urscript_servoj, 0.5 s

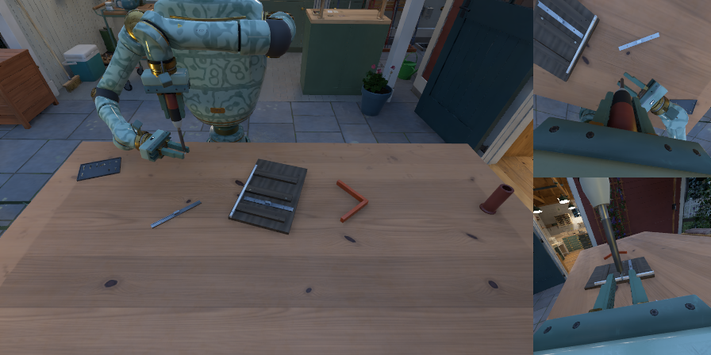R joints 23 43 -39 106 -67 41 -94, 445 -73 154, 27 96 -9, 96 -27 0, 24. L joints 108 1 -88 83 137 -115 -53, 448 -64 300, 0 -1 -100, 12 -99 1, 32. Torso joints 309. Base. Camera 1119 200 690, -72 0 -69, -1 100 1
servoj([0.3944, 0.7423, -0.6783, 1.8557, -1.1747, 0.7146, -1.6407]) # right
rq_move(200) # right
servoj([1.8925, 0.0179, -1.5278, 1.4409, 2.3986, -1.9991, -0.9320]) # left
rq_move(182) # left
set_torso([0.309])
set_base([0.000, 0.000, 0.0000])

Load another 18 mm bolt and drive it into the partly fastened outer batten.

servoj([0.3535, 0.8086, -0.6343, 1.8773, -1.1420, 0.7498, -1.6652]) # right
servoj([1.8802, 0.0793, -1.5193, 1.4711, 2.3957, -2.0163, -0.9744]) # left
rq_move(205) # left
